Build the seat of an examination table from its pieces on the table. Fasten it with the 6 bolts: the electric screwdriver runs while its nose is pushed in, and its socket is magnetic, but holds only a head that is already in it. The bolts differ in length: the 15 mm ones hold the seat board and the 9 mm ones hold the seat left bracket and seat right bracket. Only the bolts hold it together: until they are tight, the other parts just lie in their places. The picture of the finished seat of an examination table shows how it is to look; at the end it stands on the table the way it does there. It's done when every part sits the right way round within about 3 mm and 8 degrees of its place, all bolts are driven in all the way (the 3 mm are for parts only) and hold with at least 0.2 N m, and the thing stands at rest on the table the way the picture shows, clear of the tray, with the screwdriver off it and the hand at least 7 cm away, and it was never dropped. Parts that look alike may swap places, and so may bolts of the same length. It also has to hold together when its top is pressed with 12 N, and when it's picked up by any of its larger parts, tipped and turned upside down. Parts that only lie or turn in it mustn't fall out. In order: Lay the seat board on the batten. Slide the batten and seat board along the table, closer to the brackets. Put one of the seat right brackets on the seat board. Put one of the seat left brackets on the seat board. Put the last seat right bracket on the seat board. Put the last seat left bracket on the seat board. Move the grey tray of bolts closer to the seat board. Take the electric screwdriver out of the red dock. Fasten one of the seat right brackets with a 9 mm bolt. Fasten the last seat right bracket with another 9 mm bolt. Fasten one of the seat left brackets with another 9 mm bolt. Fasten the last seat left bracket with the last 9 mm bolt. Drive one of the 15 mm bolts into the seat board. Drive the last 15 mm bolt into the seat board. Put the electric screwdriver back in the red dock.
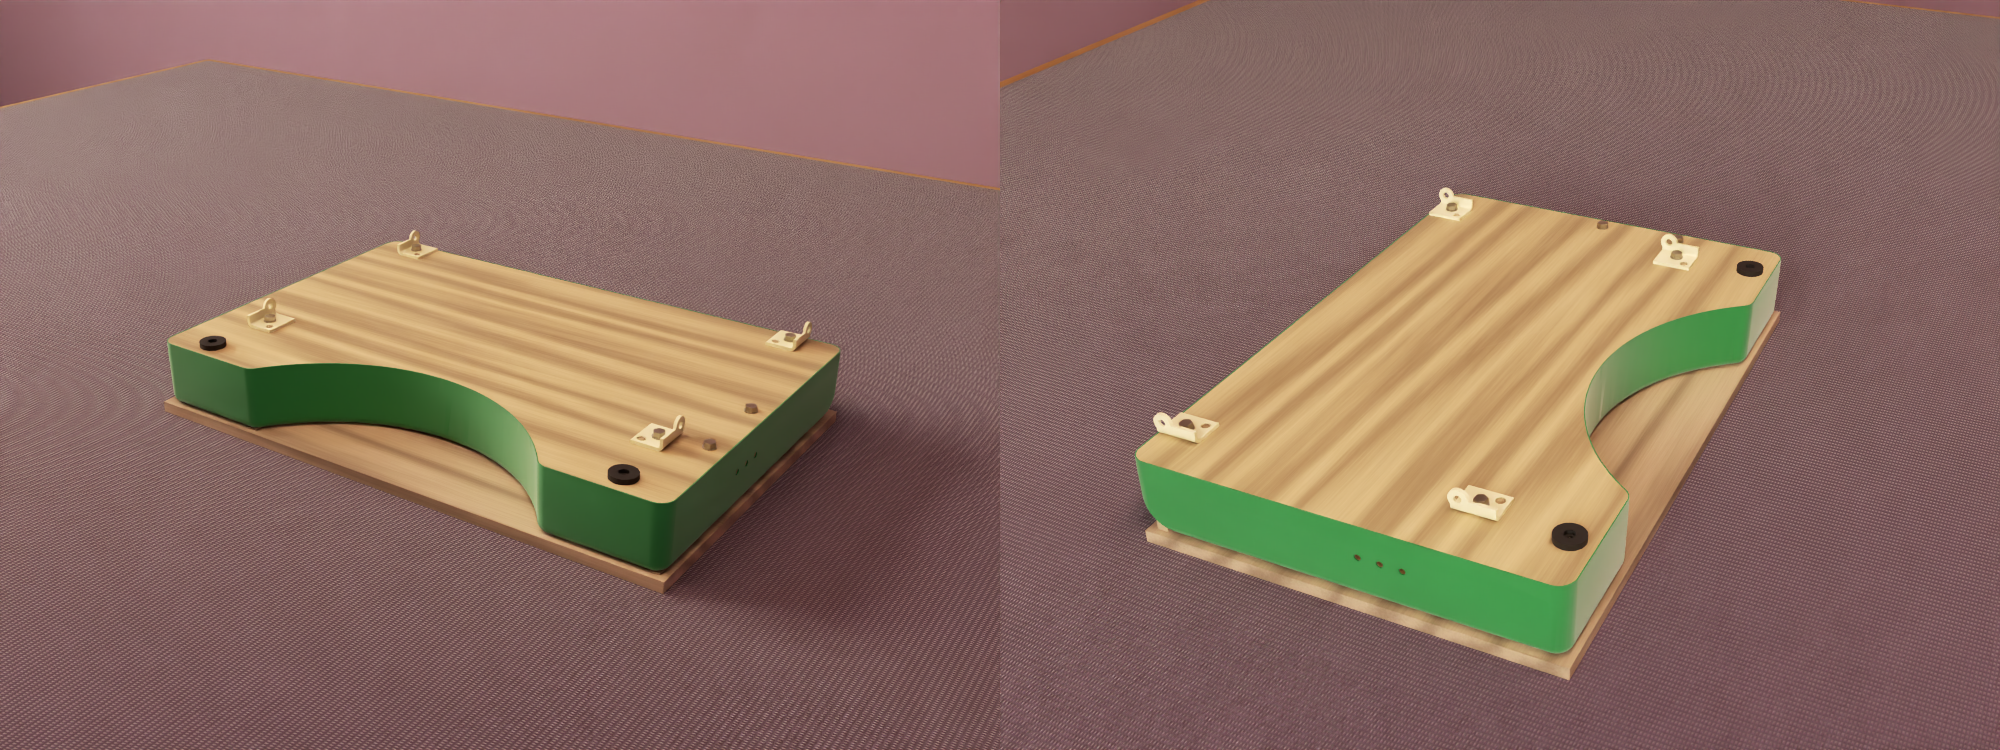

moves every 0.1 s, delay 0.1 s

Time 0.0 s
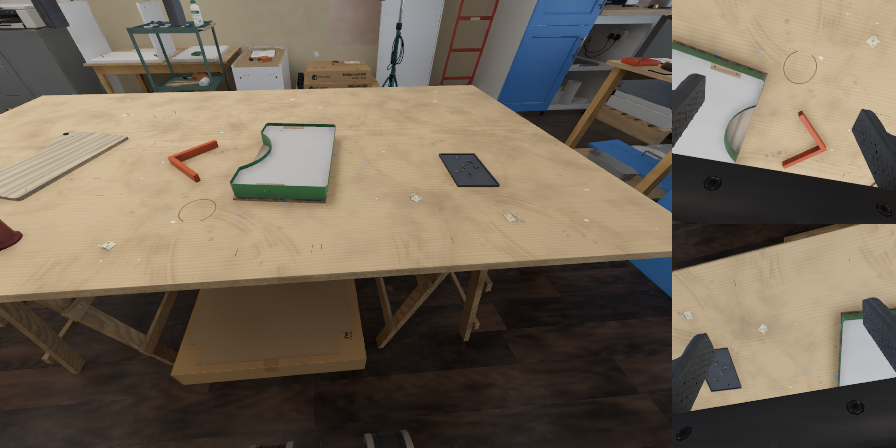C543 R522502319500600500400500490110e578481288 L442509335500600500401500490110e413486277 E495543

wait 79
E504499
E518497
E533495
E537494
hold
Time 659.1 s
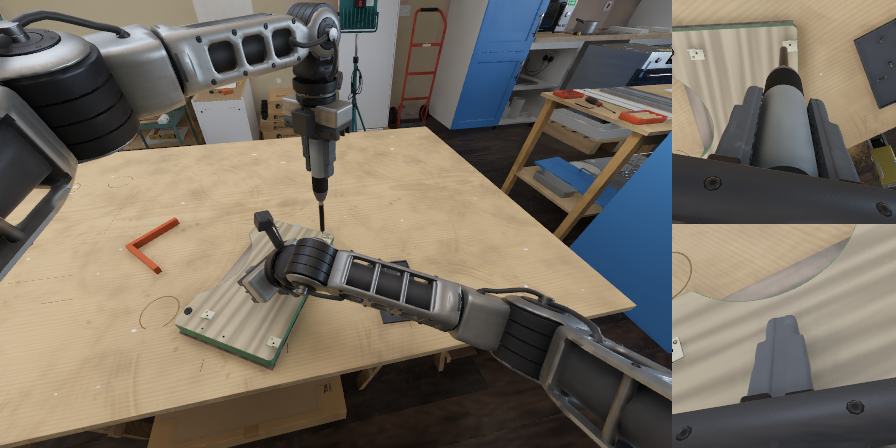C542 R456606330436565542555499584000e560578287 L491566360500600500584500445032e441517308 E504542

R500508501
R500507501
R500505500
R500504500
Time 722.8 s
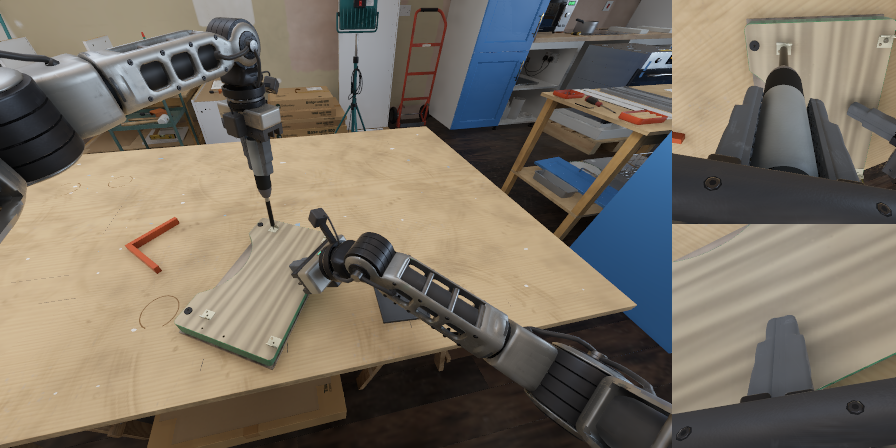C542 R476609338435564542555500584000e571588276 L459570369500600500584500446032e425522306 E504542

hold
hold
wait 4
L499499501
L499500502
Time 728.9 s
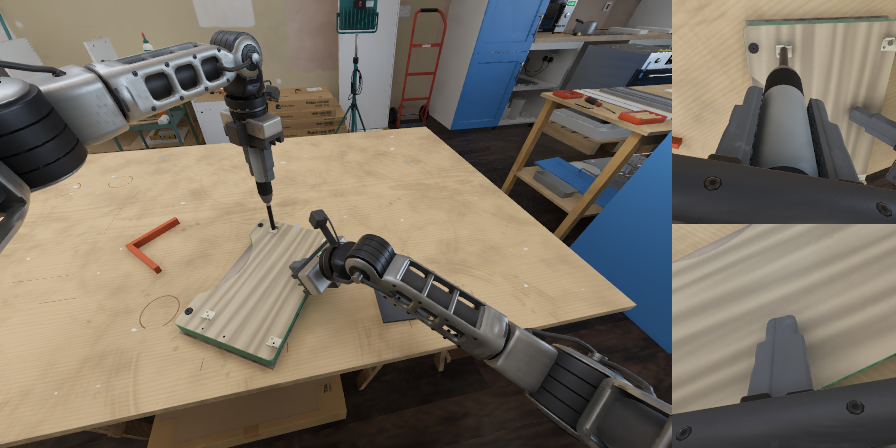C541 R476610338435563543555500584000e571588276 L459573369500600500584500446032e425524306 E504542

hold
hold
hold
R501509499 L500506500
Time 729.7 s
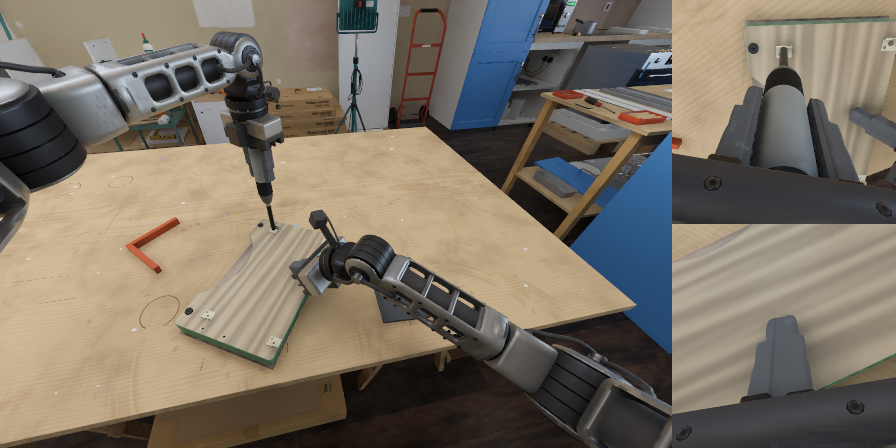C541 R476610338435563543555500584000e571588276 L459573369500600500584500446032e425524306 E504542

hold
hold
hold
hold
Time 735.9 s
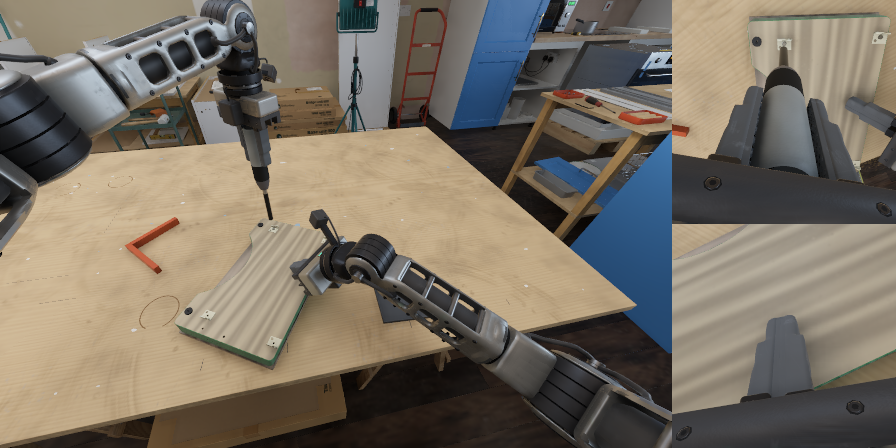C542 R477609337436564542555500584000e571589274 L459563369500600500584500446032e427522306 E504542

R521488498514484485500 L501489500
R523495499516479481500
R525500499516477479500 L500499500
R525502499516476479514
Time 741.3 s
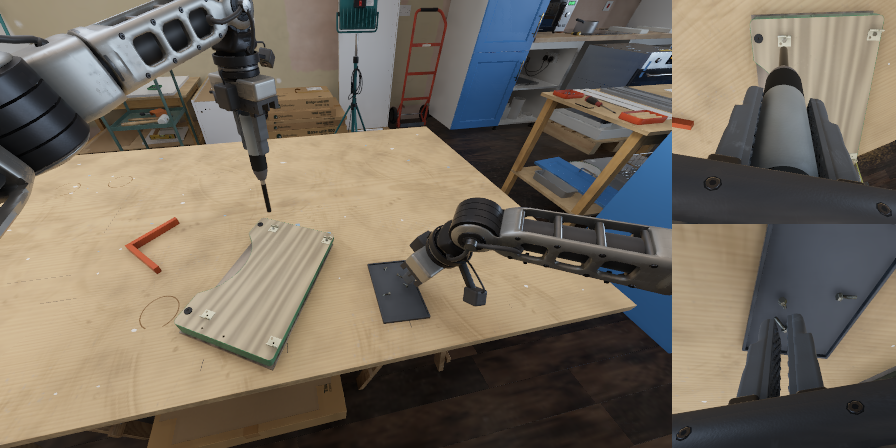C542 R538613334480594528419500441008e608548280 L459558369500600500584500446032e428520306 E504542

R496508504
R495510505500499500500
R495510506500499500500
R496509504
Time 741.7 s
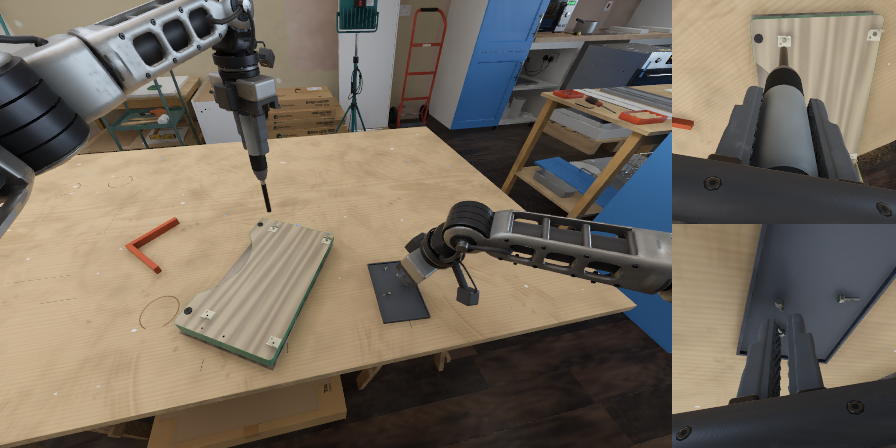C542 R536616336480594527420500440008e606549282 L459558369500600500584500446032e428520306 E504542

R498507502
R500505501
R500504501
R500504500
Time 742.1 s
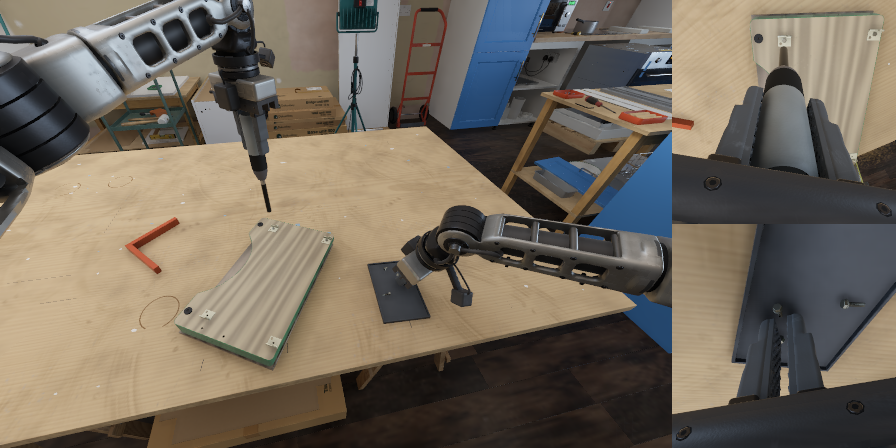C542 R535619337480594527420500440008e604551283 L459558369500600500584500446032e428520306 E504542

R500504500
hold
hold
R501502500500500500492
hold
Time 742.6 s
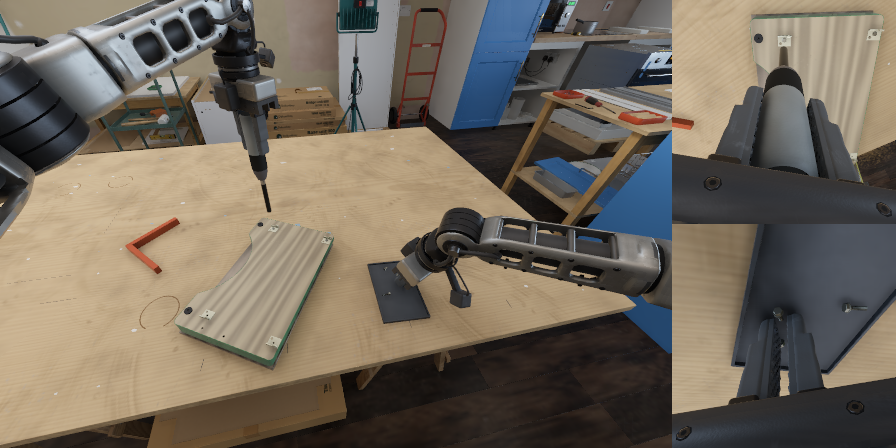C542 R535620337480594527420500439008e604551283 L459558369500600500584500446032e428520306 E504542

R501502500
hold
hold
R501498499
R502493499
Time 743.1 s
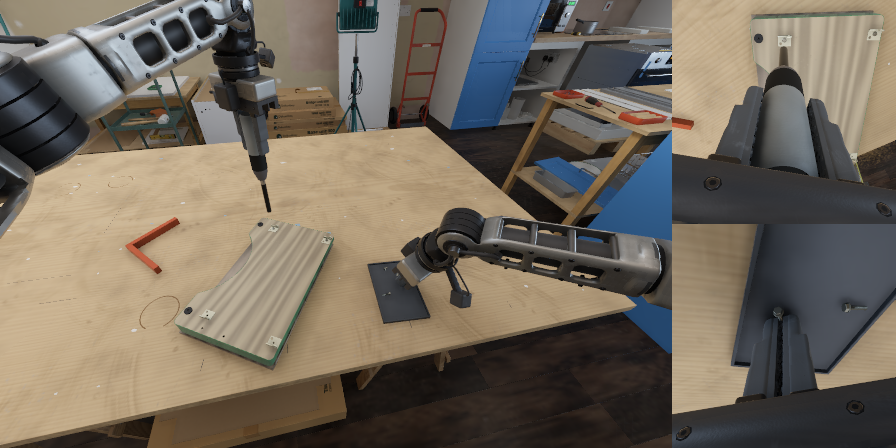C542 R535620337479594527420500439002e604551283 L459558369500600500584500446032e428520306 E504542

R502486498
R503482496
R504483496
R503487496
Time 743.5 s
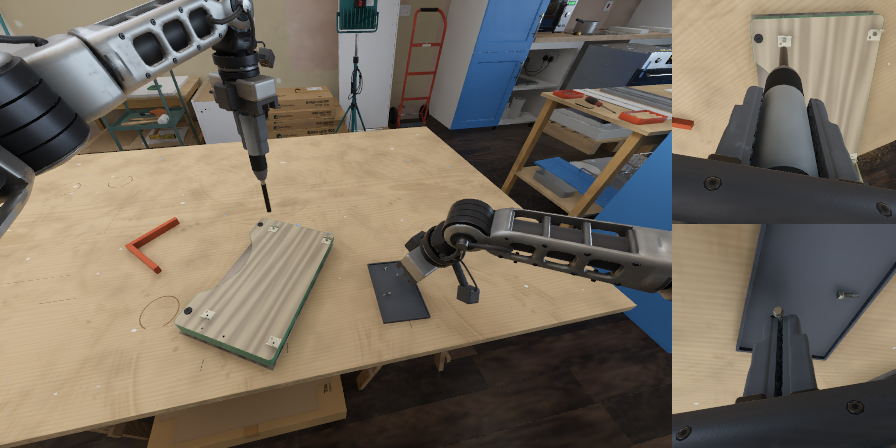C542 R537614336480594527420500439002e606549282 L459558369500600500584500446032e428520306 E504542

R501493497
R501497499
hold
hold
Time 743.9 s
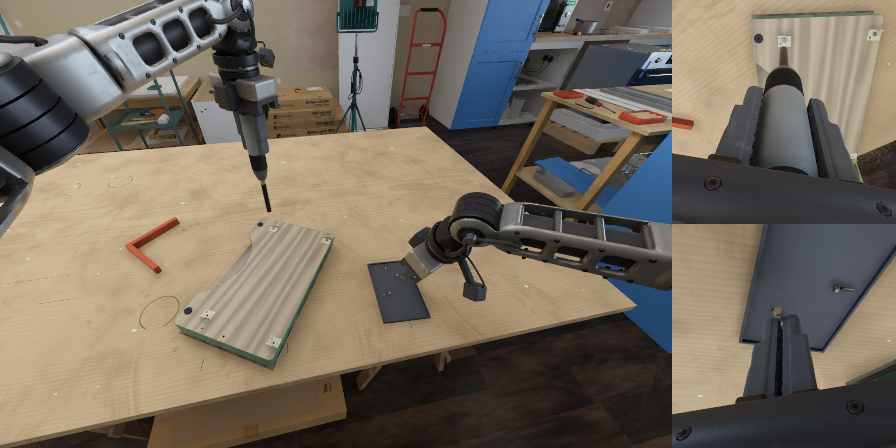C542 R537611335480594527420500439002e608547281 L459558369500600500584500446032e428520306 E504542

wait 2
R500497500 L501496499
R499490500499503502500 L502489498
R496484500499508505500 L506484493
R491484498498518510500 L515486483
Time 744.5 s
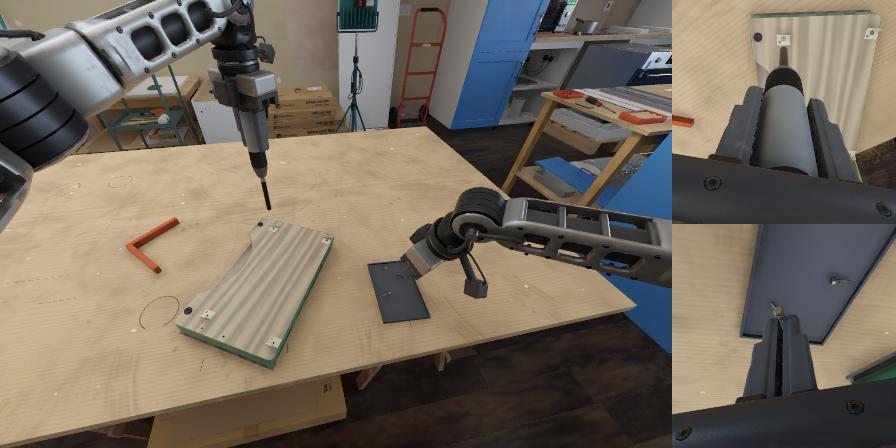C542 R537608335479594527418498442002e608547281 L460555368500600500584500446032e428519306 E504542

R486487498496526515500 L524490473
R483492498494529517500 L530492467e490491495
R483495499494529518500 L532494464
R482497498493528519500 L532495463e496489496
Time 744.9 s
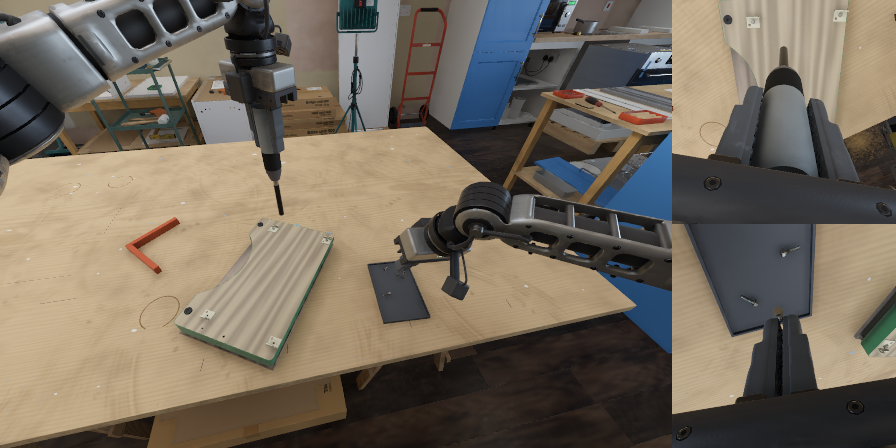C542 R531604334470590531406476477002e608548280 L471552357500600500584500446032e425517305 E504542

R483497498492528519500 L531496464e499486496
R483496499491528519500 L529495466
R483496499491528520500 L525495471
R484497499490527520500 L518496479500501500500
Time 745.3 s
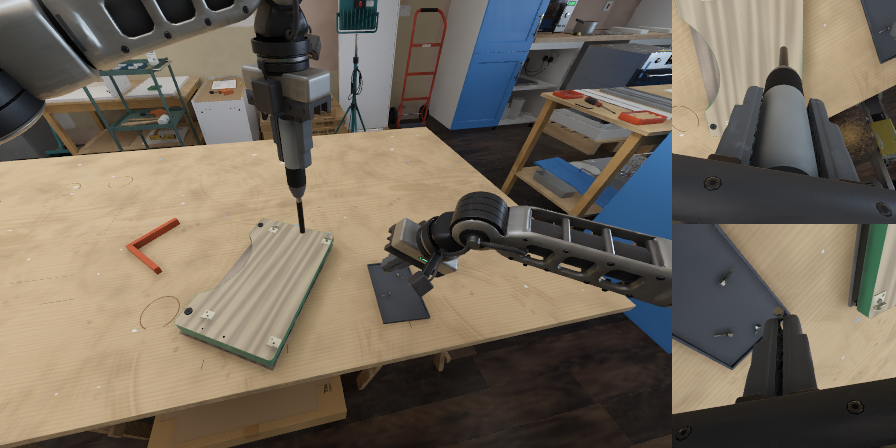C542 R522602334458583535419448526002e608555278 L485550341500600500584500446032e425512304 E504542

R484497499489526520500 L511497486
R483496498488526521500 L506498493
R483496498487525521500
R484496498487524521500
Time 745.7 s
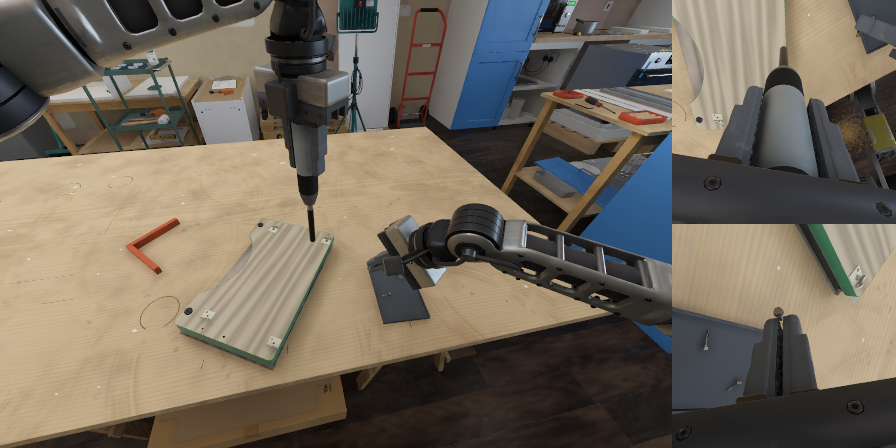C542 R516601333449577539449437558002e607560276 L488550337500600500584500445032e426511304 E504542

R484496498486524521500
R484496498485523522500
R484496499484522522500
R484496498484522523500
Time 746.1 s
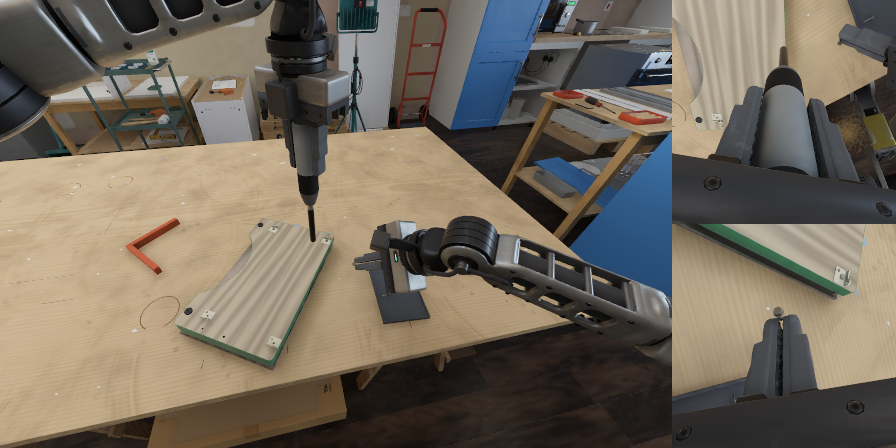C542 R509599332440568542494444582002e604568273 L488550337500600500583500445032e426511304 E504542

R484496498483521523500e492519492
R483496499482520523500
R482496501482519522500
R479495503482517522500
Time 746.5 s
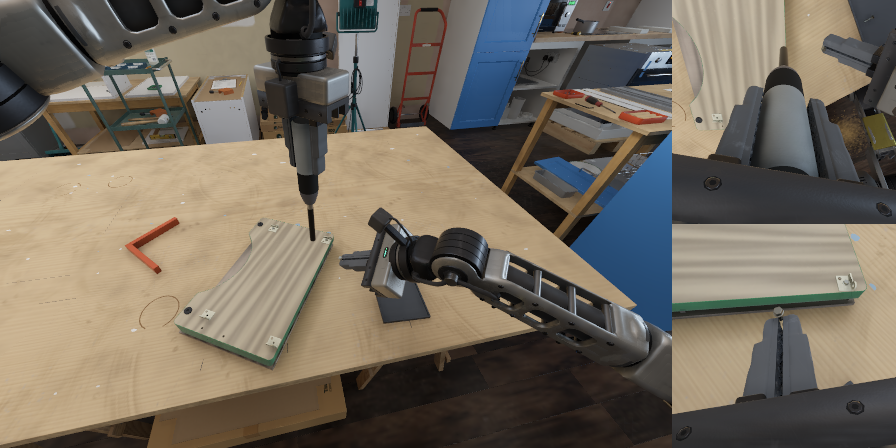C542 R502597332432558545535473589002e600576270 L488549337500600500584500445032e426511304 E504542

R477494505485514519500
R480496507491509511500
R485497507496504504500
hold
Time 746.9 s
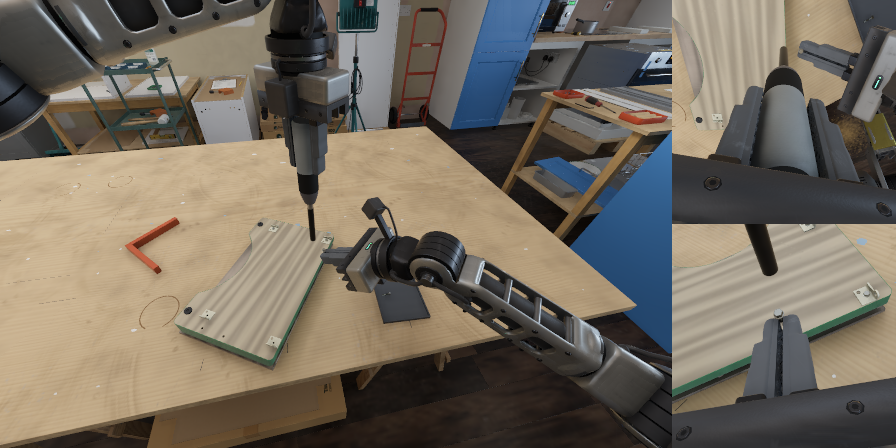C542 R493595334428552547554499584002e591584269 L488549337500600500583500445032e426511304 E504542

R498499501
hold
hold
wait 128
L503500498
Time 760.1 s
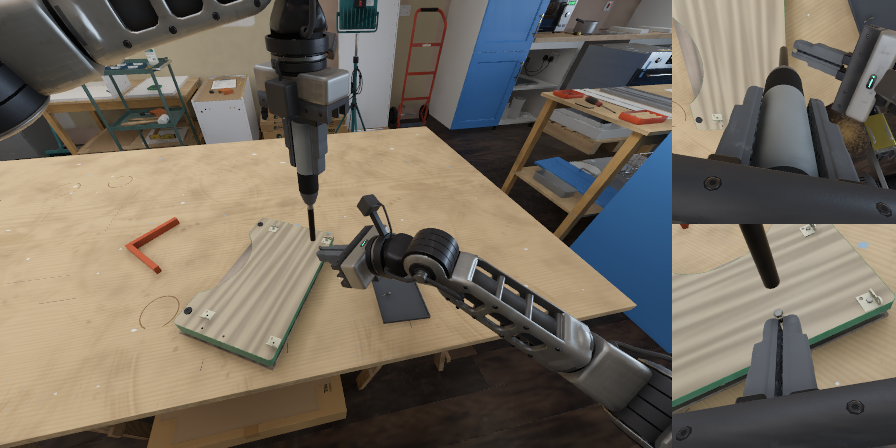C542 R492595334428552547554500584002e589584270 L488549337500600500583500445032e426511304 E504542

L506502496
L507503495
L506503495
L505502497
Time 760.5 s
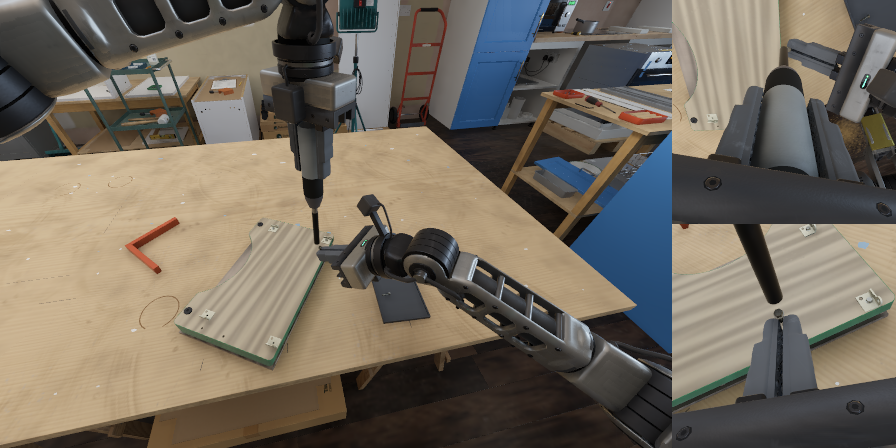C542 R492595334428552547554500584002e589584270 L490550336500600500584500445032e427511304 E504542

L503502498
L501503499
L500503499
hold
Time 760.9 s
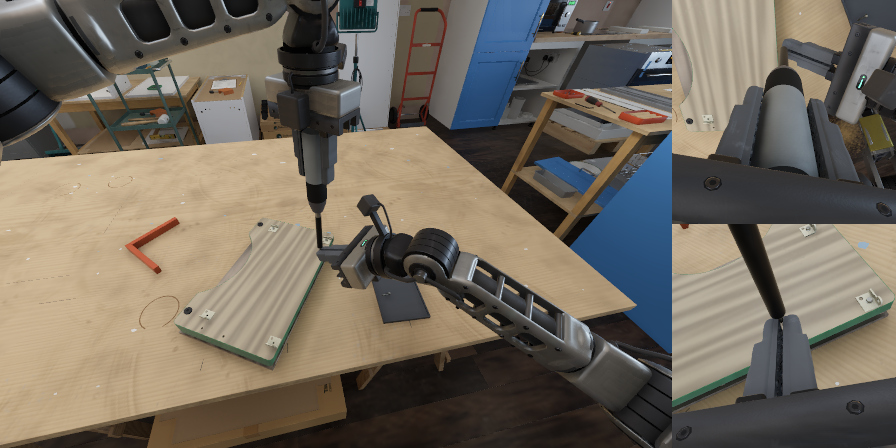C542 R492595334428552547554500584002e589584270 L492552335500600500583500445032e428512305 E504542

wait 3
L500500500
L500500500500503500500
L500500500500510500500
L500500499500517500500
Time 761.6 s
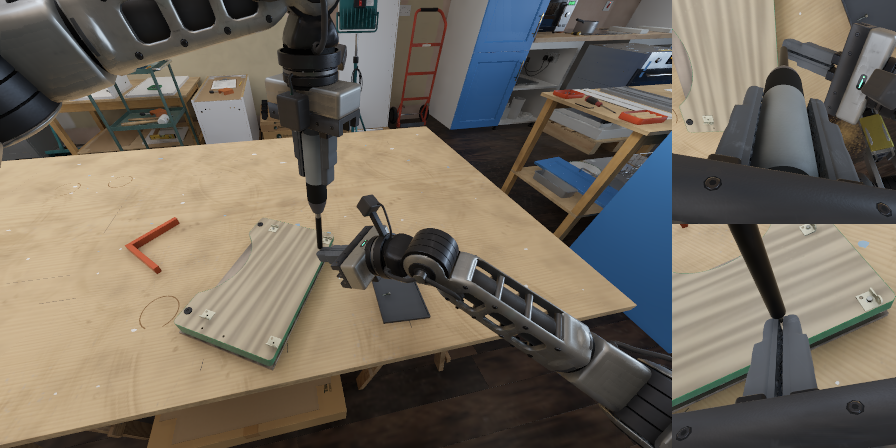C542 R492595334428552547554500584002e589584270 L492552335500600500583500444032e428512305 E504542

L500500499500519500500
L500500500500519500500
L500500500500520500500
L500500499500520500500
